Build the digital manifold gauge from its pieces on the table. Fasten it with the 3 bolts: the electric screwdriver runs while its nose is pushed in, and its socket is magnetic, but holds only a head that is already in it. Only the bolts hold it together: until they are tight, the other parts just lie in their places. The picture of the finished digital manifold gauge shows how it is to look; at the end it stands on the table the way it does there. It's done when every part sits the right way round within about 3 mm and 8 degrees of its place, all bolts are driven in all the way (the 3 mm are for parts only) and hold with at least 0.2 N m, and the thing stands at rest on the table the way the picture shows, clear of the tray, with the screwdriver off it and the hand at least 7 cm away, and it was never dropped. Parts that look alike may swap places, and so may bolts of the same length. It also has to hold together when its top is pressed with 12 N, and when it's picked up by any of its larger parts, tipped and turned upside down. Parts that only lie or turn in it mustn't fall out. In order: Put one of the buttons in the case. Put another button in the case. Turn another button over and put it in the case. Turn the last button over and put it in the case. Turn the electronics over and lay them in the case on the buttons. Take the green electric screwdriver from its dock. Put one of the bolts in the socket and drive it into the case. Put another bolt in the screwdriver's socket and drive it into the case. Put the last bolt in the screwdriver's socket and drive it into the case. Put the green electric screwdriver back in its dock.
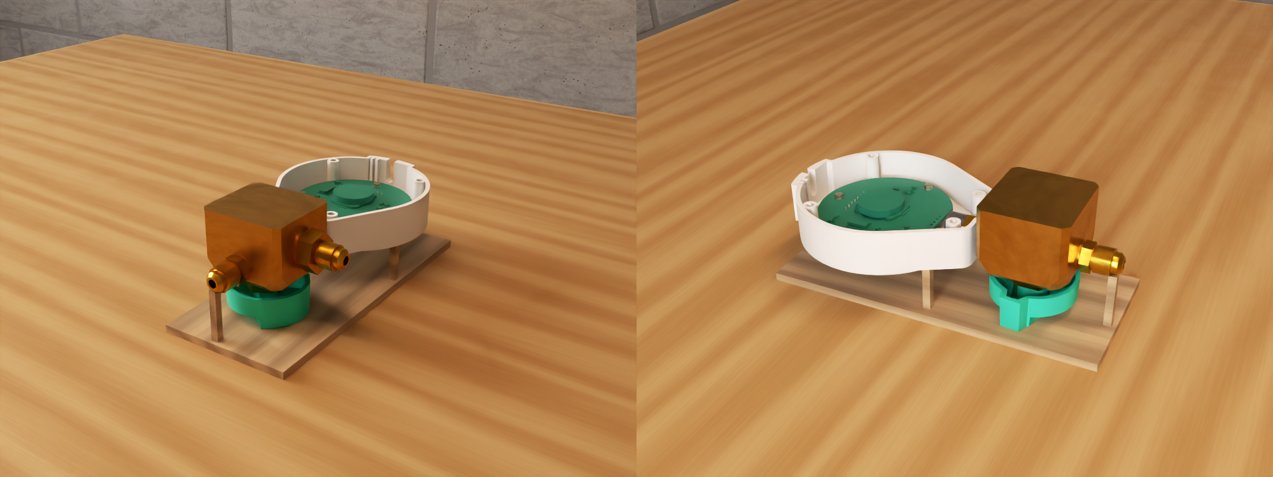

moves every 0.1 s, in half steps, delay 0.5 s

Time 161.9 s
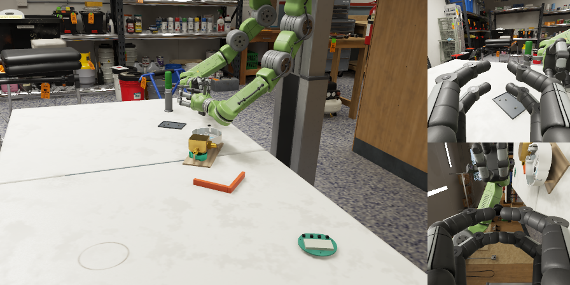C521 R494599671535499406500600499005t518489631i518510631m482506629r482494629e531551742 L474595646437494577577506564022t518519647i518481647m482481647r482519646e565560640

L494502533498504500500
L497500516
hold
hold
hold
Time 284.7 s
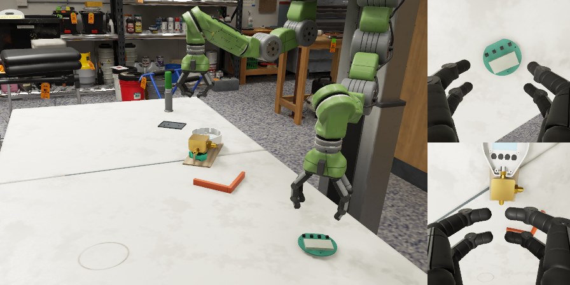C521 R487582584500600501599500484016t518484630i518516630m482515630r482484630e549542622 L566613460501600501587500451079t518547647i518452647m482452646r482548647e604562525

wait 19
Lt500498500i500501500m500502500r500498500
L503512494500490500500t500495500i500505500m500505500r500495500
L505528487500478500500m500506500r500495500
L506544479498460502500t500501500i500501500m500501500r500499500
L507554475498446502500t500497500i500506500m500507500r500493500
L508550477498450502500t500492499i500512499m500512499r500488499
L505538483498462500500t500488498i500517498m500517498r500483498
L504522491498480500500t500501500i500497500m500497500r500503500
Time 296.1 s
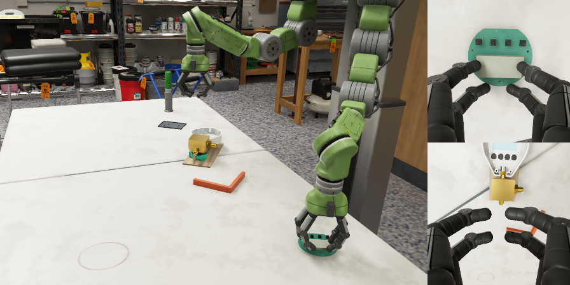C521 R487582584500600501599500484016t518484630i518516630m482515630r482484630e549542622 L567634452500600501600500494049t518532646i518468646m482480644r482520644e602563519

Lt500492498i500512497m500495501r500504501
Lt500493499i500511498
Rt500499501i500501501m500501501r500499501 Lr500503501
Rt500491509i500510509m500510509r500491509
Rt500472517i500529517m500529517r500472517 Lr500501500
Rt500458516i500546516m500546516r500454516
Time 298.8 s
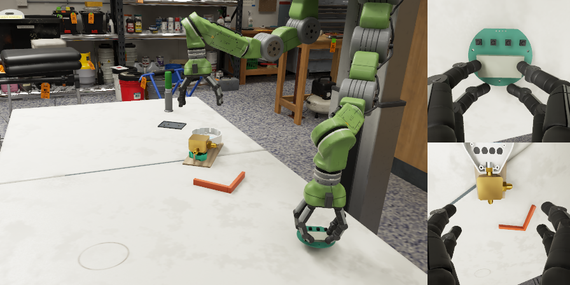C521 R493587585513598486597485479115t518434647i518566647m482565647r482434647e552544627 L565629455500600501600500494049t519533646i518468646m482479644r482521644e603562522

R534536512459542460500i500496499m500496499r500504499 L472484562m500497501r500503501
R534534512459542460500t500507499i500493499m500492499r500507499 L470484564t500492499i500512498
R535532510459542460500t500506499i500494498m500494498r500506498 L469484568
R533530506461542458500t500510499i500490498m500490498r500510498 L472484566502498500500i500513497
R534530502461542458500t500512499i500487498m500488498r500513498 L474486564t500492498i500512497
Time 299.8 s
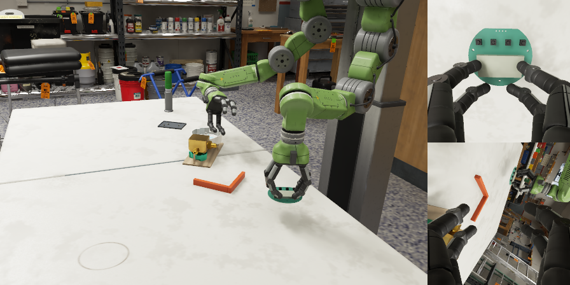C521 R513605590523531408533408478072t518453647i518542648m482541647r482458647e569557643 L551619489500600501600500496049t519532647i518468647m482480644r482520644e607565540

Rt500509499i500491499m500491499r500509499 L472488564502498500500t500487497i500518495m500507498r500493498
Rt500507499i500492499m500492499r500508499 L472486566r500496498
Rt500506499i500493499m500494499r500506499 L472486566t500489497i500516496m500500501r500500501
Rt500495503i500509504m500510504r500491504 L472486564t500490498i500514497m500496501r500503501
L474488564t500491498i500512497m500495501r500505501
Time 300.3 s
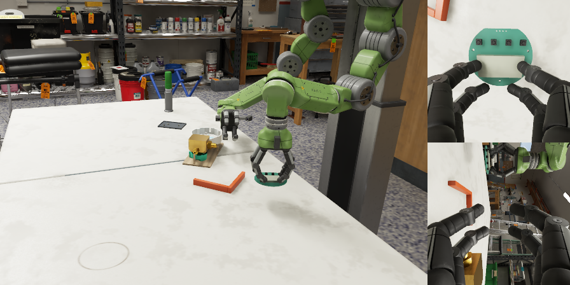C521 R519610583502501400500400499030t518475645i518521644m482520644r482479644e577562642 L543616506500600500600500498049t519533646i518468646m482479644r482521644e609564544

L474486562502498500500t500492498i500511497m500495501r500505501
L472488564t500493499i500510498m500496501r500504501
L472488566t500491498i500513497m500501500r500499500e480500507
Rm500501500e496494499 L472486564t500488497i500518495m500505498r500495498
L472484562t500487497m500506498r500494498
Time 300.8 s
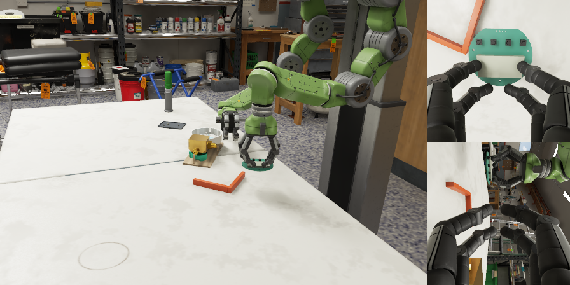C521 R519610582502501400500400499011t518484644i518512643m482511643r482488643e577562642 L535612523500600500600500499049t519533646i518468646m482484643r482516643e607562546

L470482562
L470486562502498500500t500488498i500517496m500500501r500500501
L471486560t500490498i500515496m500497501r500503501e470496511
L476486554t500491498i500513497m500496501r500504501
L481488547t500492498i500511497m500495501r500505501
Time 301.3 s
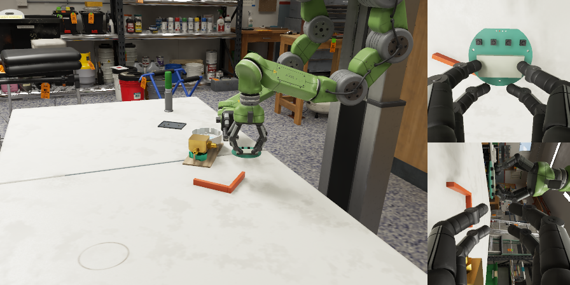C521 R519610581502501400500400499027t518478647i518522647m482521647r482479647e577562642 L529610539500600501600500500049t519533646i518468646m482480644r482520644e603561548

L489492528t500493499i500510498
L498496510t500492499i500512498m500498501r500502501
Lt500490498i500515497m500503500r500497500
Li500515496m500504499r500496499
Li500514496m500502499r500498499
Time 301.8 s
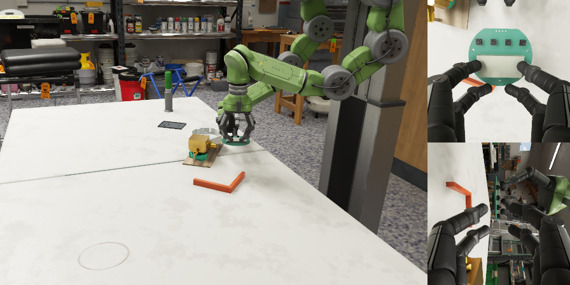C521 R519610582502501400500400499027t518478647i518522647m482522647r482479647e577562642 L520606557501600501600499501049t519533646i518468646m482482643r482518643e596558551

L502500500
Lt500491498i500513497m500498501r500502501
Lt500493498i500511497m500496501r500504501
Li500510498m500496501r500504501
hold
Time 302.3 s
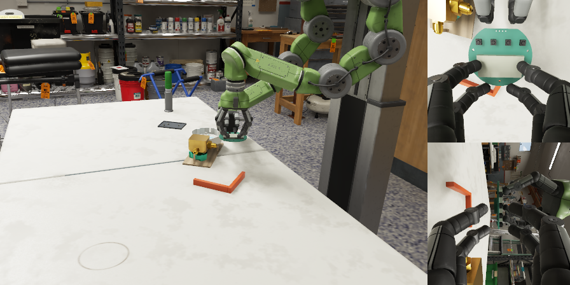C521 R519610582502501400500400499027t518478647i518522647m482522647r482479647e577562642 L519605560500600501600500501048t519532647i518468647m482481644r482519644e594557552

Lt500492498i500512497m500501500r500499500
Lt500489498i500516496m500506499r500494499
Lt500487497i500519495m500508498r500492498
hold
Lt500489498i500516496m500501500r500499500
Lt500491498i500514497m500496501r500504501
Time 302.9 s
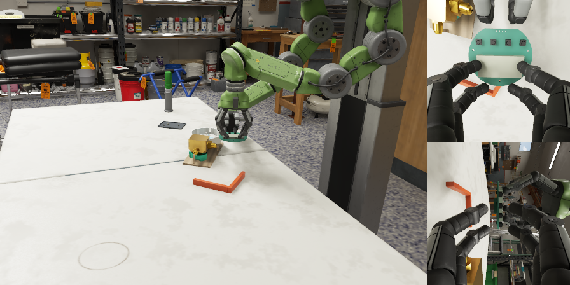C521 R519610582502501400500400499027t518478647i518522647m482522647r482479647e577562642 L519605560500600501600500501049t519533646i518468646m482478644r482522644e594557552

Lt500493499i500510498m500492502r500508502
Lt500495499i500508498m500491502r500509502
hold
Lt500494499i500509498m500498500r500502500
Lt500489497i500515496m500506498r500494498
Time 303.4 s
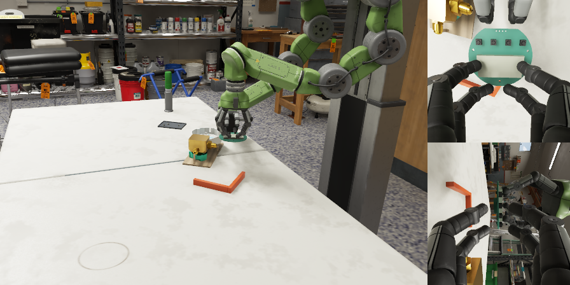C521 R519610582502501400500400499027t518478647i518522647m482522647r482479647e577562642 L519605560500600501600500501049t519532646i518468646m482485643r482515643e594557552

R502498498t500502500i500498500m500498500r500501500 Lt500485496i500522494m500513496r500487496
R502500488t500504499i500495499m500495499r500505499 Lt500484496m500513496r500487496
R502500478498500500500t500507498i500489497m500490497r500511497 Lt500485496i500521494m500507498r500493498
R503500472t500501500i500499500m500500501r500501500 Lt500488497i500518495m500498501r500502501
R505500474t500498501i500503501m500503501r500497501 Lt500491498i500513497m500491503r500509503
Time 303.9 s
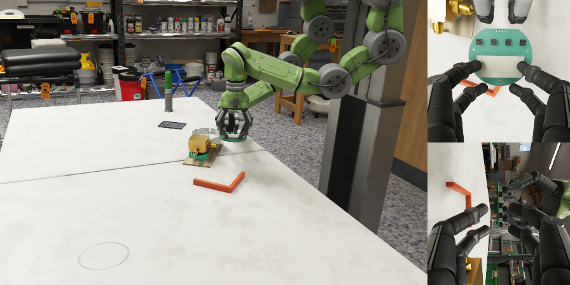C521 R519610582502501400500400499027t518478647i518522647m482522647r482479647e577562642 L519605560500600501600500501049t519533646i518468646m482476645r482524645e594557552

R505500485 Lt500494499i500509498m500488504r500512504
Lt500495499i500507499m500489503r500511503
Li500508498m500494501r500506501
Lt500492498i500512497m500502499r500498499
Lt500487497i500518495m500510497r500490497
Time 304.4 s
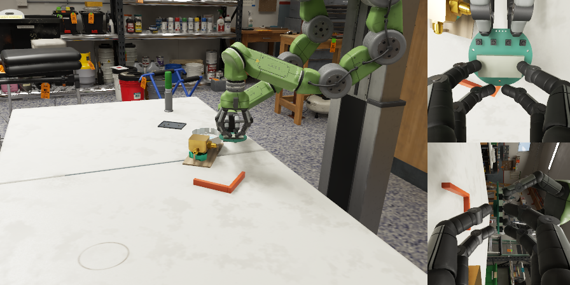C521 R519610578502500400500400500015t518483645i518515645m482515645r482485645e577562642 L519605560500600501600500501049t519532646i518468646m482488641r482512641e594557552

Rt500505500i500495500m500495500r500505500 Lt500484495i500523493m500515495r500485495
Lt500484496i500522494m500510497r500490497
Rt500505500i500494500m500495500r500505500 Lt500487497i500519495m500502500r500498500
Rt500505500i500494500m500495500r500505500 Lt500490498i500515497m500494503r500506503
Rt500505500i500495500m500495500r500505500 Lt500493498i500511497m500490503r500510503
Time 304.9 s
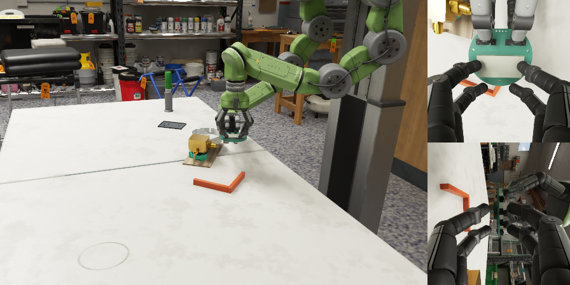C521 R519610576502500400500400500023t518480647i518520647m482520647r482480647e577562642 L519605560500600501600500501049t519533646i518468646m482477644r482523644e594557552

Rt500505500i500494500m500495500r500505500 Lt500495499i500508498m500489503r500511503
Rt500505500i500494500m500495500r500506500 Lt500496500i500507499m500491502r500509502
Rt500505500i500494500m500495500r500506500 Lt500493499i500509498m500497500r500503500
Rt500505500m500495500r500506500 Lt500489498i500516496m500507498r500493498
Rt500503499i500495498m500496499r500504498 Lt500486497i500519495m500511497r500489497
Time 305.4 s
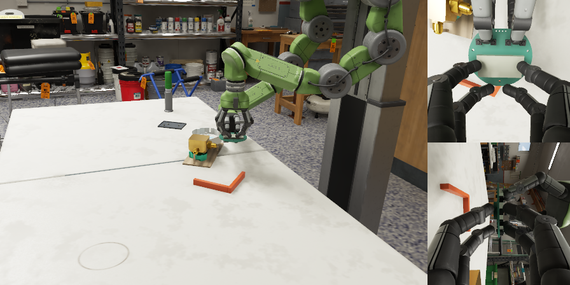C521 R519611576502500400500400500011t518486647i518514647m482515647r482486647e577562642 L519605560500600501600500501049t519532646i518468646m482486642r482514642e594557552

Rt500511494i500482491m500485492r500516491 Lt500486496i500520494m500510497r500490497
Rt500519489i500472483m500474484r500527484 Lt500488497i500518496m500503499r500497499
Rt500522486i500468479m500469480r500531480 Lt500491498i500514497m500496501r500504501
Rm500471482 Lt500493499i500510498m500491503r500509503
Lt500495499i500508498m500490503r500510503
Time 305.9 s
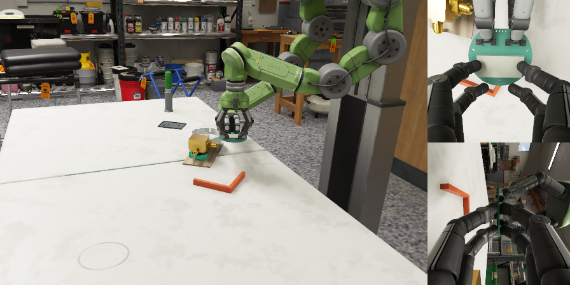C521 R519611576502500400500400500000t518493648i518508648m482509647r482492648e577562642 L519605560500600501600500501049t518532647i518468646m482480644r482520644e594557552

Rt500521488 Li500507499
Li500509498m500498500r500502500
Lt500491498i500513497m500504499r500496499
Lt500488497i500517495m500509497r500491497
Li500518495m500509497r500491497
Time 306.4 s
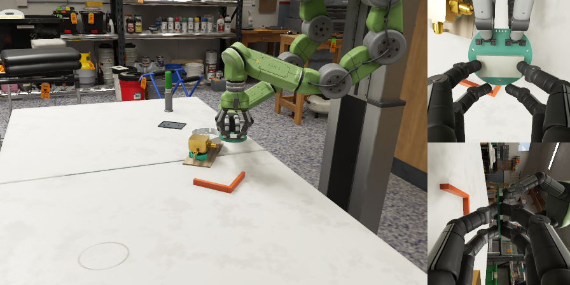C521 R519610576502500400500400500000t518494646i518506646m482507646r482494646e577562642 L519605560500600501600500501049t518532647i518468646m482480644r482520644e594557552

Lt500489497i500517496m500504499r500496499
Lt500490498i500514497m500498501r500502501
Lt500492498i500512497m500495502r500505502
Lt500494499i500510498m500494502r500506502
Li500509498m500494501r500506501
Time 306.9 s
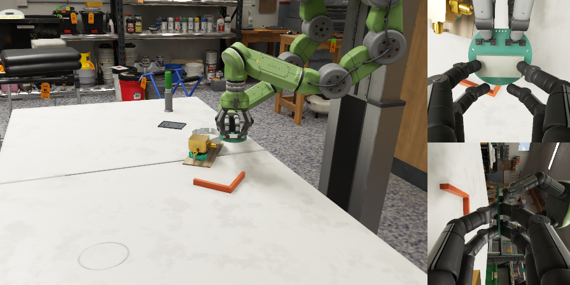C521 R519610576502500400500400500000t518494646i518506646m482507646r482494646e577562642 L519605560500600501600500501049t518532647i518468646m482481643r482518643e594557552

hold
Lt500493499i500510498m500499500r500501500
Lt500490498i500514497m500505499r500495499
Lt500487496i500518495m500509497r500491497
Lt500488497m500508498r500492498
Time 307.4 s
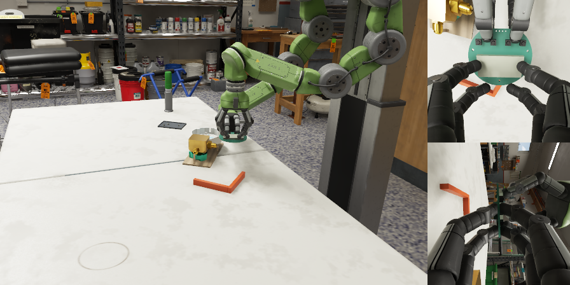C521 R519610576502500400500400500000t518494646i518506646m482507646r482494646e577562642 L519605560500600501600500501049t518532647i518468646m482479644r482521644e594557552

Lt500489497i500516496m500502499r500498499
Lt500491498i500514497m500497501r500503501
Lt500493498i500511497m500494502r500506502
Lt500494499i500510498m500494502r500506502
hold
Lt500492498i500512497m500501500r500499500
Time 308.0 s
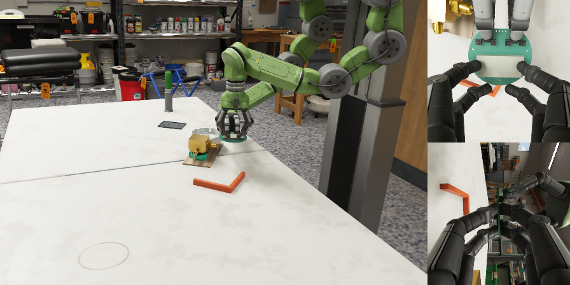C521 R519610576502500400500400500000t518494646i518506646m482507646r482494646e577562642 L519605560500600501600500501049t518532646i518468646m482482643r482517643e594557552

Lt500490498i500515497m500504499r500496499
Li500515496
hold
Lt500491498i500513497m500499500r500501500
Lt500492498i500512497
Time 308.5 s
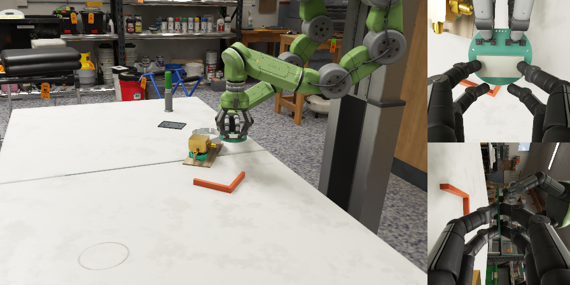C521 R519610576502500400500400500000t518494646i518506646m482507646r482494646e577562642 L519605560500600501600500501049t518532646i518468646m482478645r482522645e594557552

Rm500472483 Lt500493499i500511498m500496501r500504501
hold
Lm500498500r500502500
Lt500492498i500512497m500501500r500499500
Lt500491498i500513497m500502499
Lr500498500
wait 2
Lt500492498i500512497m500499501r500501500
hold
Li500511497
Lt500493498r500501500
